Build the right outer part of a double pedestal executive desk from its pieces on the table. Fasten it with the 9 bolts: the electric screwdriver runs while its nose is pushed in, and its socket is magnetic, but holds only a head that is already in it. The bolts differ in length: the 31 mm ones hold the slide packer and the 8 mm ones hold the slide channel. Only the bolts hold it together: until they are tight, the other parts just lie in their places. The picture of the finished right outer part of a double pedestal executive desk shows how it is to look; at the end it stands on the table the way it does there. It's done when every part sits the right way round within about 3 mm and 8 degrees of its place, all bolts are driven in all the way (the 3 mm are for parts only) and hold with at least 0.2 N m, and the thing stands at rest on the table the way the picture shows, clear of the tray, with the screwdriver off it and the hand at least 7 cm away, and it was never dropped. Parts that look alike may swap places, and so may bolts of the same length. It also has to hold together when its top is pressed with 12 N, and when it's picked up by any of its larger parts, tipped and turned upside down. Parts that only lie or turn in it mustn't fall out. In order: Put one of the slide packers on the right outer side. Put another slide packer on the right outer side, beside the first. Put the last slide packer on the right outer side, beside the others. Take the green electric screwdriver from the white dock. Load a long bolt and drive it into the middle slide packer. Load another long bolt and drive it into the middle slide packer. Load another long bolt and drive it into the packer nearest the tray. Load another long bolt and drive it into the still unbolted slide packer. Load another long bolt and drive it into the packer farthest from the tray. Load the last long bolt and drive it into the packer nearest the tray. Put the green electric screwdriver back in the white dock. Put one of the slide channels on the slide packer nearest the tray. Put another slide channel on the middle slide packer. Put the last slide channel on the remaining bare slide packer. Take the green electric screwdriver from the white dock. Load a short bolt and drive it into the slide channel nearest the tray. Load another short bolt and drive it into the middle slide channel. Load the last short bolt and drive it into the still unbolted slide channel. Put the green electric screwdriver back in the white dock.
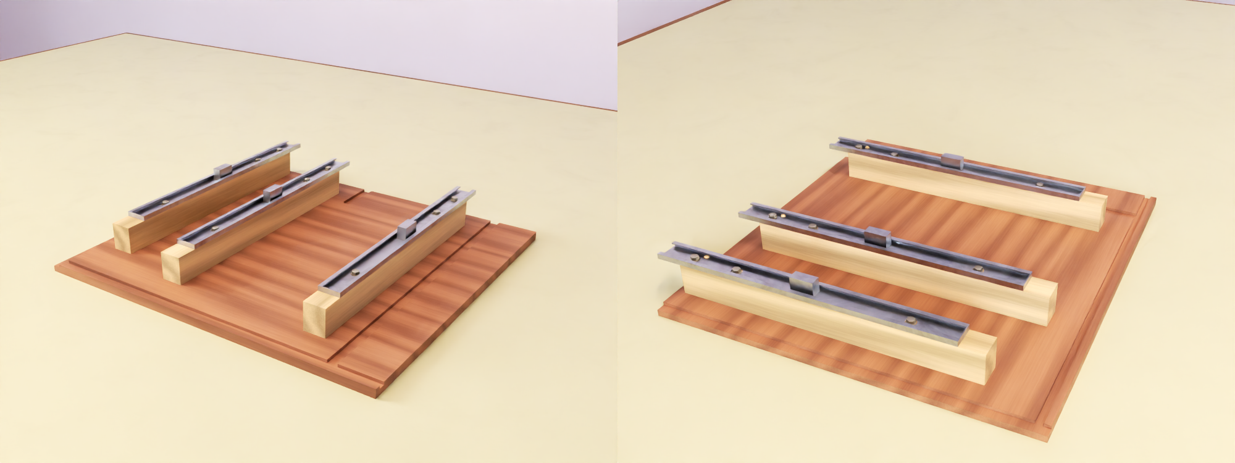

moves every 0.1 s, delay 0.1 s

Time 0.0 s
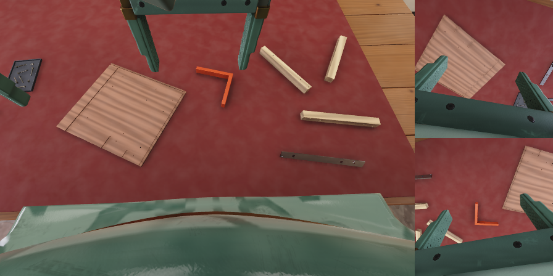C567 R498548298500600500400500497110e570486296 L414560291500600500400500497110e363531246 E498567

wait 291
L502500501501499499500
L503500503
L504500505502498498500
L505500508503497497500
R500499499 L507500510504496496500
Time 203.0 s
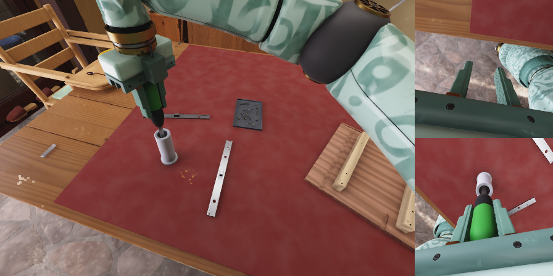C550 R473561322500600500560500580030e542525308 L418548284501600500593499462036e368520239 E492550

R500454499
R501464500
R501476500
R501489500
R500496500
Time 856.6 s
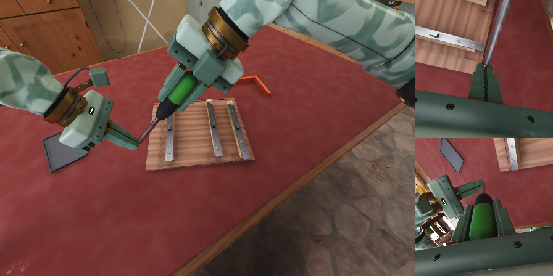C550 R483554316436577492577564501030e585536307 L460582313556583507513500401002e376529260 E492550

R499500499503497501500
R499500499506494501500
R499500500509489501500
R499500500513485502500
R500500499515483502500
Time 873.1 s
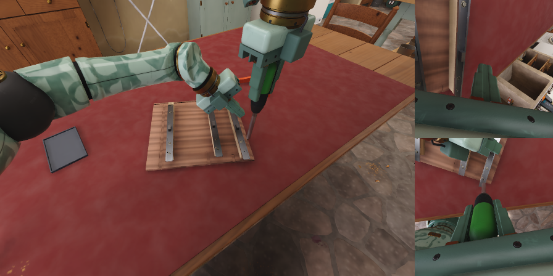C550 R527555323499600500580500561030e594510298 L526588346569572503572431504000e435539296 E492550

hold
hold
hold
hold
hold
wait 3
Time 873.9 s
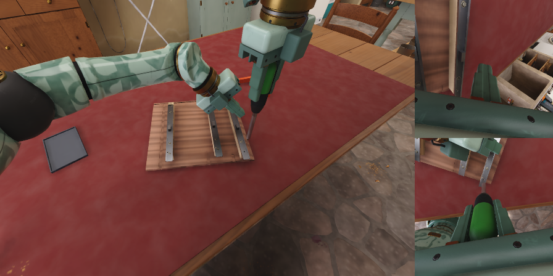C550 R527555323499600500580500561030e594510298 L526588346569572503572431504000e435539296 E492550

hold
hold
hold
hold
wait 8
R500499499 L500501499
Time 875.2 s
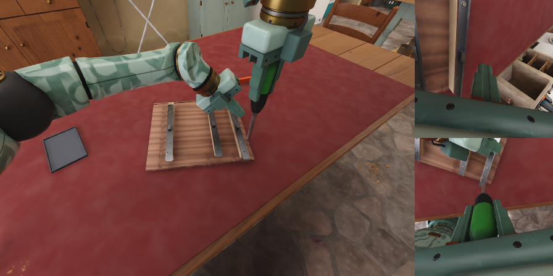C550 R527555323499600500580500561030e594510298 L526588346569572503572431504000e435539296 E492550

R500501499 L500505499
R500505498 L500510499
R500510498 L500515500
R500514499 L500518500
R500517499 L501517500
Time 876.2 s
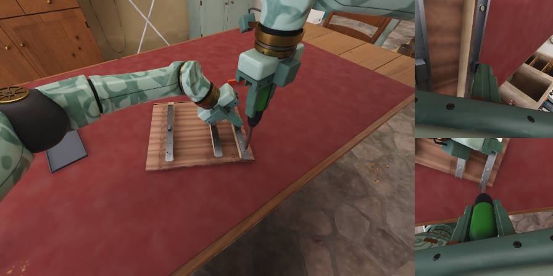C550 R527565323499600500580500561030e596516300 L526598346569572503572431504000e436545295 E492550

L500500499
hold
hold
hold
hold
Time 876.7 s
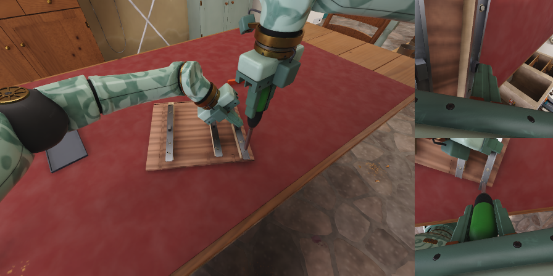C550 R527565323499600500580500561030e596516300 L526598346569572503572431504000e436545295 E492550

hold
hold
hold
hold
hold
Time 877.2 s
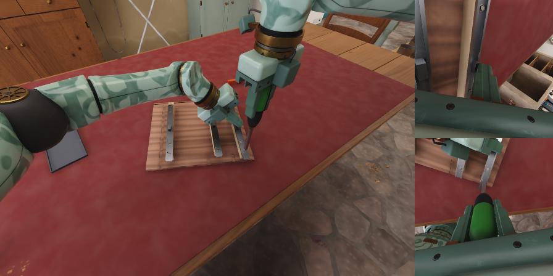C550 R527565323499600500580500561030e596516300 L526598346569572503572431504000e436545295 E492550

hold
L500501499
L500502499
hold
L500503499
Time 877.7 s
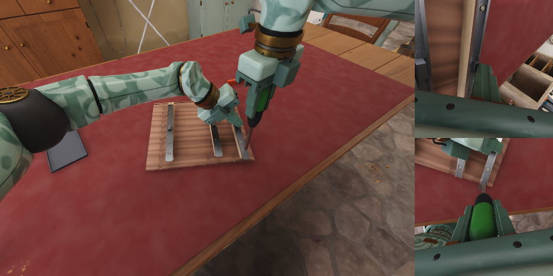C550 R527565323499600500580500561030e596516300 L526598346569572503572430503000e436545295 E492550

hold
hold
hold
hold
hold
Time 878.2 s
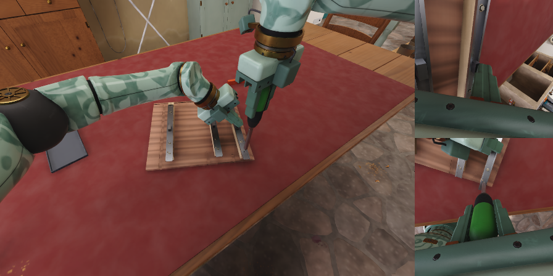C550 R527565323499600500580500561030e596516300 L526598346570572503572430503000e436545295 E492550

hold
hold
hold
hold
hold
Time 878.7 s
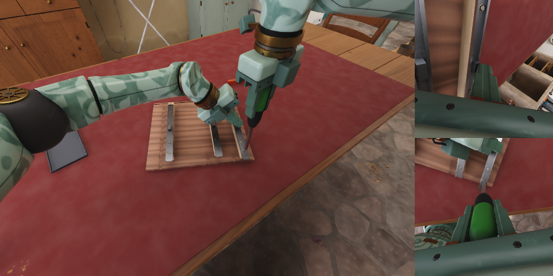C550 R527565323499600500580500561030e596516300 L526598346570572503572430503000e436545295 E492550

hold
hold
hold
hold
hold
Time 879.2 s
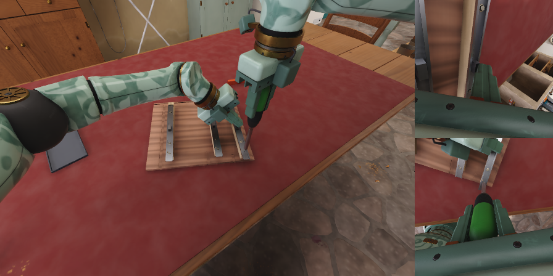C550 R527565323499600500580500561030e596516300 L526598346570572503572430503000e436545295 E492550

hold
hold
R499499499
R499501499
R500502499
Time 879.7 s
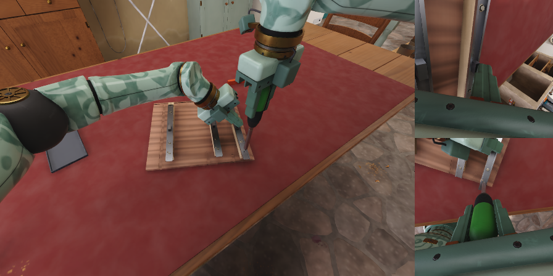C550 R527565323499600500580500560030e596516300 L526598346570572503572430503000e436545295 E492550

R500503500
R500504500
R500504500
R500504500
R500499500
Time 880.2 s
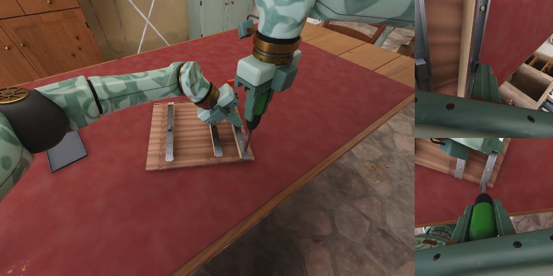C550 R527568323499600500580500560030e596517300 L526598346570572503572430503000e436545295 E492550

hold
hold
hold
hold
hold
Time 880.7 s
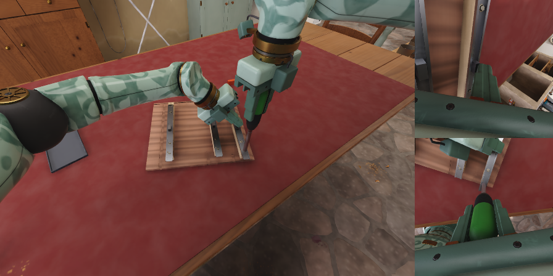C550 R527567323499600500580500561030e596517300 L526598346570572503572430503000e436545295 E492550

hold
hold
hold
hold
hold
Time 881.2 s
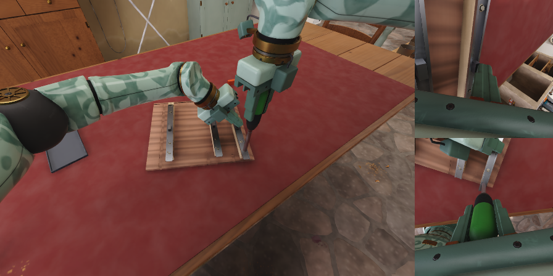C550 R527567323499600500580500561030e596517300 L526598346570572503572430503000e436545295 E492550

hold
hold
hold
hold
hold
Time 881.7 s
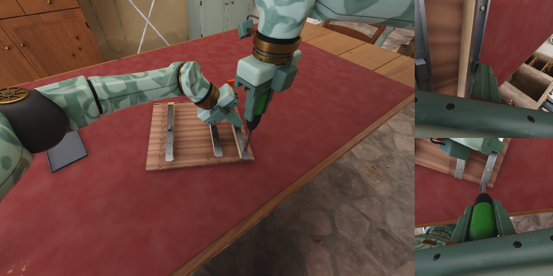C550 R527567323499600500580500561030e596517300 L526598346570572503572430503000e436545295 E492550

hold
hold
hold
R500500501
hold
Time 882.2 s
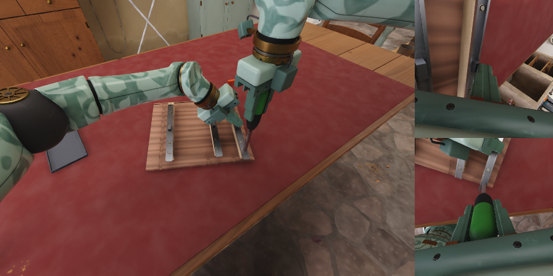C550 R527567323499600500580500561030e596517300 L526598346570572503572430503000e436545295 E492550

hold
R500499499
R500500499
R500501499
R500502499
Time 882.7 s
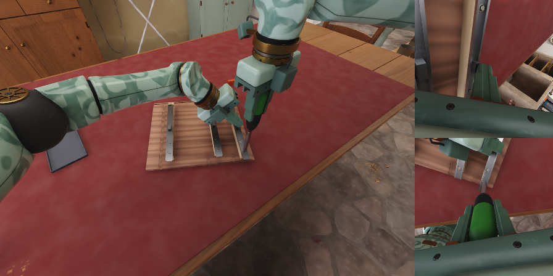C550 R527568323499600500580500561030e596517300 L526598346570572503572430503000e436545295 E492550

R499503499
R499502499
R499502499
hold
hold
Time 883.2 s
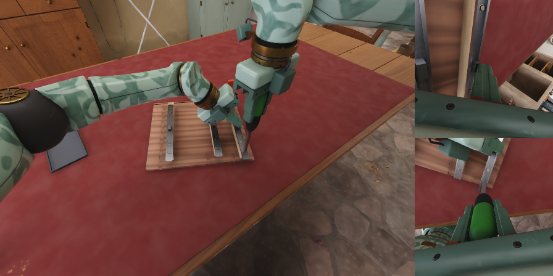C550 R526569323500600501580499560030e595517301 L526599346570572503572430503000e436546296 E492550

hold
hold
hold
hold
hold
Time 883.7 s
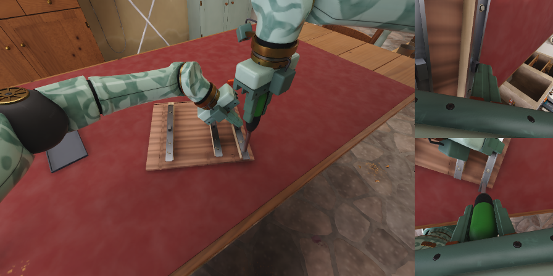C550 R526569323500600501580499560030e595517301 L526598346570572503572430503000e436546296 E492550

hold
hold
hold
hold
R500502500
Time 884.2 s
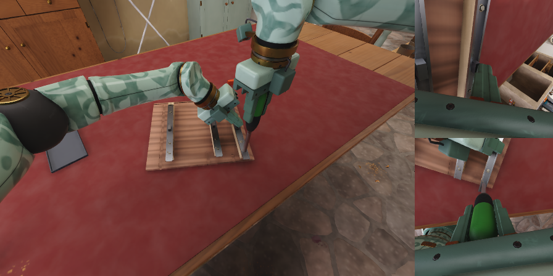C550 R526569323500600501580499560030e595517301 L526598346570572503572430503000e436546295 E492550

R500503500
R500504499
hold
hold
R499504500
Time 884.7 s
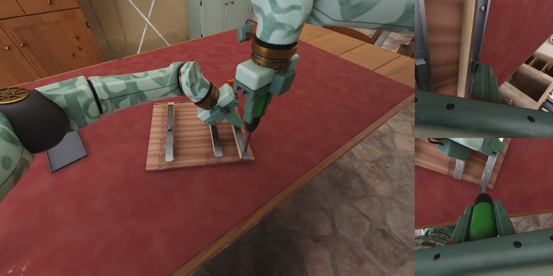C550 R526569323500600501580500560030e595518301 L526599346570572503572430503000e436546296 E492550

hold
hold
R500504499
hold
hold
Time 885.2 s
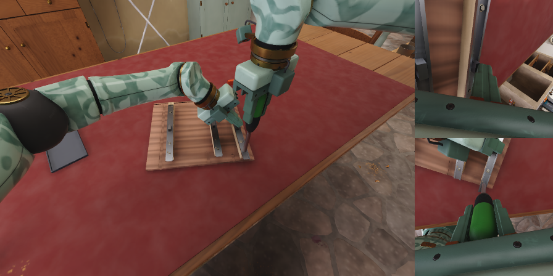C550 R526570323500600501580499561030e595518301 L526599346570572503572430503000e436546296 E492550

hold
R499505500
hold
R500504499
hold
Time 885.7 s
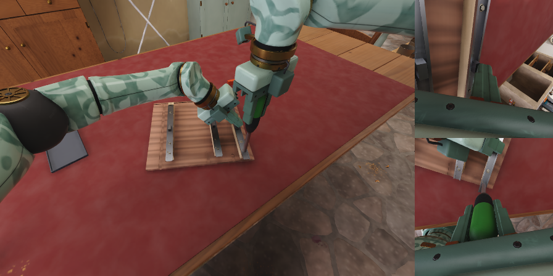C550 R526570323500600501580499560030e595518301 L526599346570572503572430503000e436546296 E492550

hold
R499504500
R499505500
hold
R500504499
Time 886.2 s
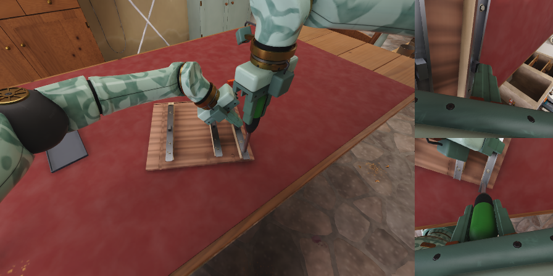C550 R526570323500600501580499560030e595518301 L526599346570572503572430503000e436546296 E492550

hold
hold
R500505500
hold
L500504500
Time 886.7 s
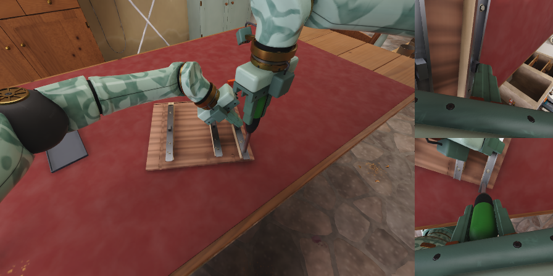C550 R526570323500600501580500561030e595518301 L526599346570572503572430503000e436546296 E492550

R499504499
hold
hold
R500505500
hold
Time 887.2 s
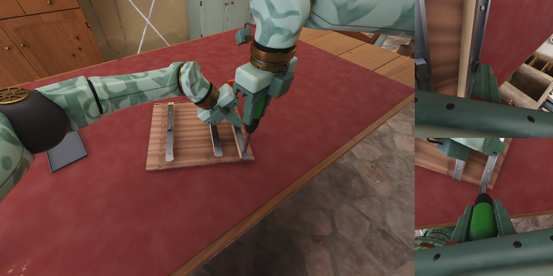C550 R526570323500600501579499561030e595518301 L526599346570572503572430503000e436546296 E492550

L500503500
hold
hold
L500504500
hold
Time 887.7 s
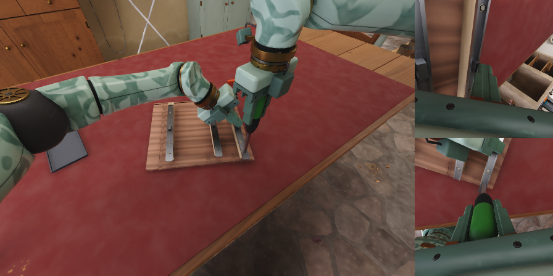C550 R526571323500600501580500560030e595519301 L526599346570572503572430503000e436546296 E492550

hold
hold
hold
Re500509502
hold
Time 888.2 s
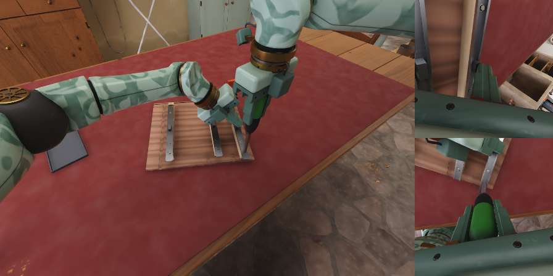C550 R526571323500600501580500560030e595519301 L526599346570572503572430503000e436546296 E492550

hold
hold
hold
hold
hold
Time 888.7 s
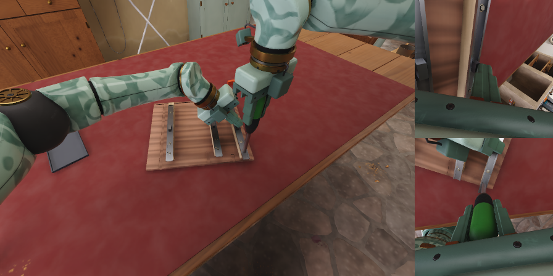C550 R526571323500600501580499560030e595520302 L526599346570572503572430503000e436546296 E492550

hold
hold
hold
hold
hold
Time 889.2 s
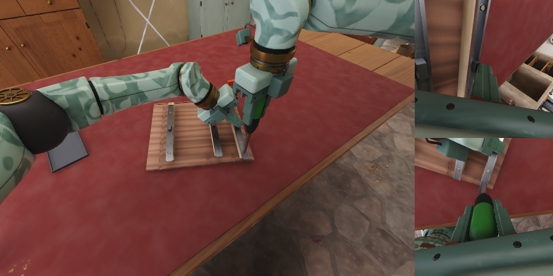C550 R526571323500600501580499560030e595520302 L526599346570572503572430503000e436546296 E492550

hold
hold
hold
hold
hold
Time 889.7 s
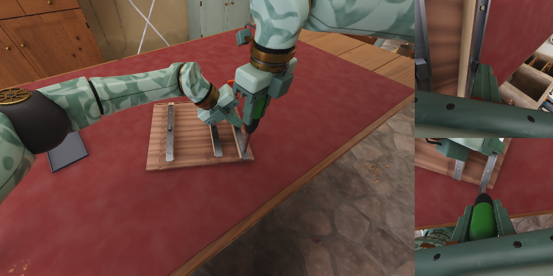C550 R526571323500600501580499560030e595520302 L526599346570572503572430503000e436546296 E492550

hold
hold
hold
hold
hold
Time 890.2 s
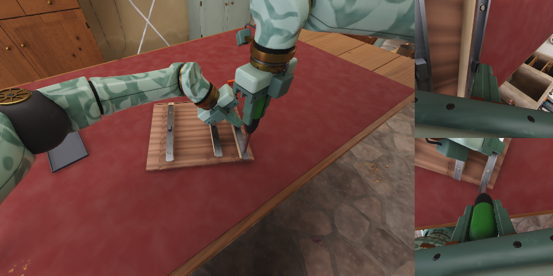C550 R526571323500600501580499560030e595520302 L526599346570572503572430503000e436546296 E492550

hold
hold
hold
hold
hold
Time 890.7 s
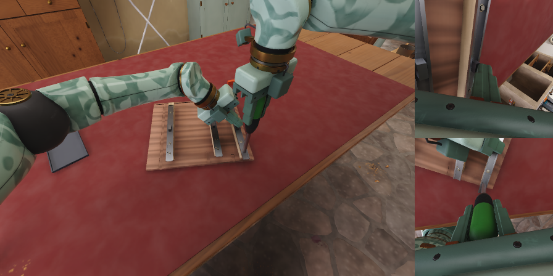C550 R526571323500600501580499560030e595520302 L526599346570572503572430503000e436546296 E492550

hold
hold
hold
hold
hold
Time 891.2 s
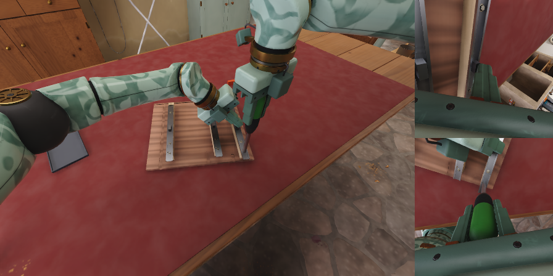C550 R526571323500600501580499560030e595520301 L526599346570572503572430503000e436546296 E492550

hold
hold
hold
hold
R500504499
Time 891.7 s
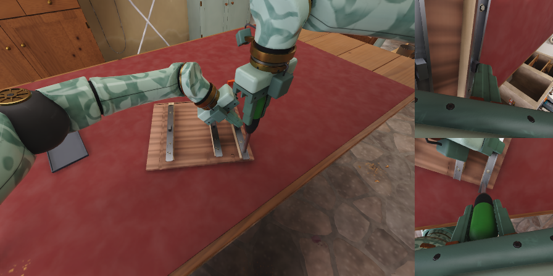C550 R526571323500600501580499560030e595520301 L526599346570572503572430503000e436546296 E492550

R500503499
R500500499
R499498499
R499496499
R499492499
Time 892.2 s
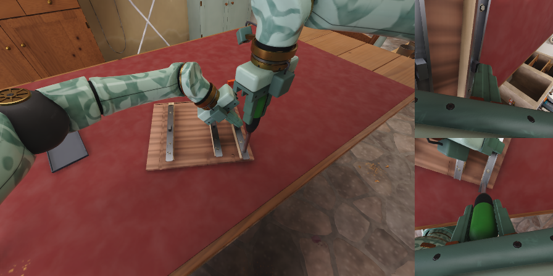C550 R526570323500600501580499560030e595520301 L526599346570572503572430503000e436546296 E492550

R499486500
R499482500 L500503499
R500480500 L500499500
R500478499 L500494500
R500478499 L500486500
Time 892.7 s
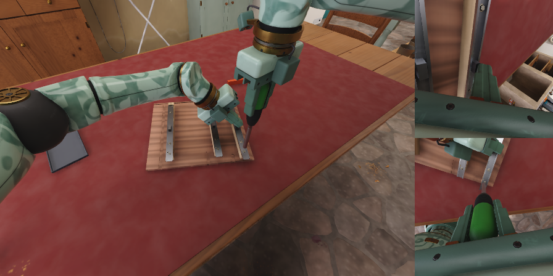C550 R526563323499600500580501560030e595516300 L526599346569572503572430504000e436545295 E492550

R500479499 L500479498
R500484499 L498475497
R500490500 L493473495501501501500
L484474490501502504500
R500498499 L474477485502502506500
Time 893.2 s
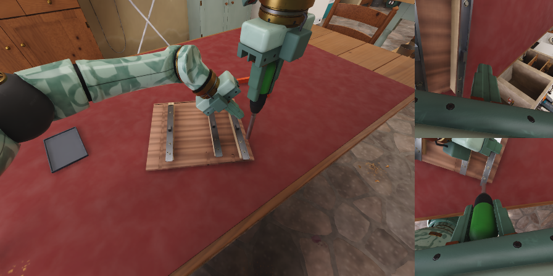C550 R526554323499600500580501561030e594511299 L525588345569572503572431503000e433538295 E492550

L465482479502503507500
R499499499 L458485474502504509500
R495499497 L456487473502505510500
R490498494500501499500 L456487473502505510500
R479495489500502499500 L455486473502505510500
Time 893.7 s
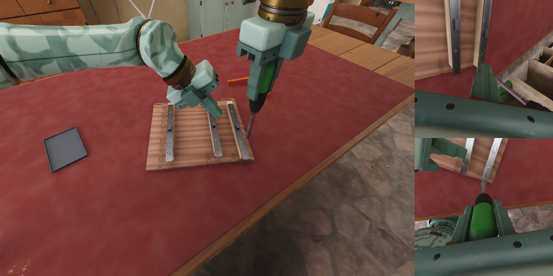C550 R525554322499600500580501560030e593511299 L506578334558581503581442496000e416524290 E492550

R469492483500504500500 L454486473502505510500
R460490478500505501500 L452486472502506510500
R454489475500506501500 L450485471501506511500
R451489474500506500500 L449484471501505511500
R451489474500506500500 L450485471501505510500
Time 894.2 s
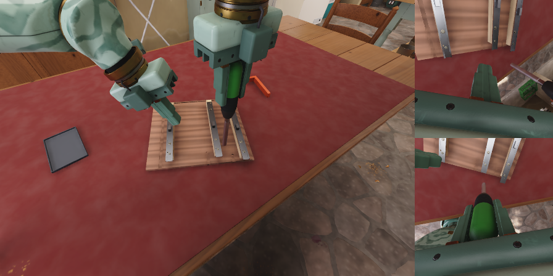C550 R508550313500600500584500554030e578508303 L481571320543590503590458486000e398512278 E492550

R450488475500506501500 L450485471501506511500e474483466
R451488477500506501500 L450485471500506511500
R458489479500505500500 L451485472500506511500
R465491482500504500500 L451484472500506511500
R476493488501503501500 L453484473500506510500
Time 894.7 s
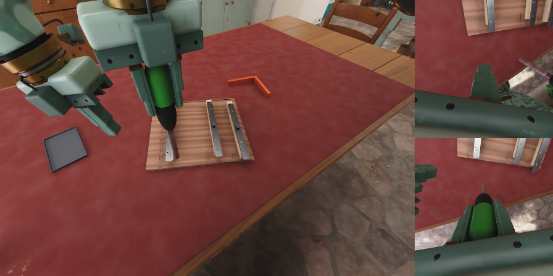C550 R484545302500600500589500546030e553503303 L457563306528596502594473477000e383505259 E492550

R486495493 L455484475500505510500e482503468
R494497497500501501500 L455484474499505510500e482510471
L454484473499506511500e482514471
L457487474499505510500e485515474
L464490478499504508500e488515479
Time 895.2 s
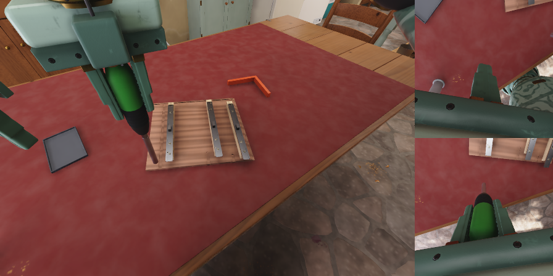C550 R475542297499600500591500542030e546502301 L429554291509600501594492466000e372508241 E492550

L475493486499503506500
L485495491499502504500
hold
L498499499
hold
